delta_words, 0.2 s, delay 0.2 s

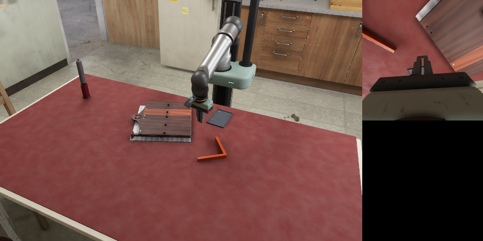R 96 776 1093, 7 99 9, -80 0 60, 6. Base. Camera 1616, 0 58 81, 100 0 0

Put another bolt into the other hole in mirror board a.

R left 33 down 1 near 23 tipnear 14 ccw 6 tipleft 10 close 6 B500500500
